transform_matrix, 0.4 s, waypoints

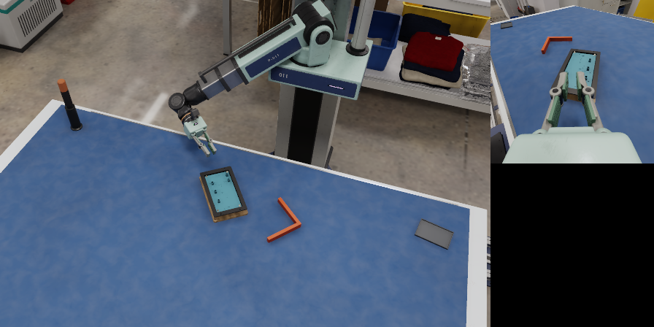R 499 -236 110, 59 76 -26, 79 -61 0, 14. Base. Camera 1595 255 1390, -63 -21 -75, -32 95 1
matrix: 0.159 0.789 0.593 0.499 0.212 -0.614 0.760 -0.236 0.964 0.005 -0.265 0.110; gripper: 0.014
base: 0.000 0.000 0.000

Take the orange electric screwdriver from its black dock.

matrix: 0.314 0.845 0.433 0.491 0.501 -0.535 0.681 -0.407 0.807 0.003 -0.591 0.165; gripper: 0.050
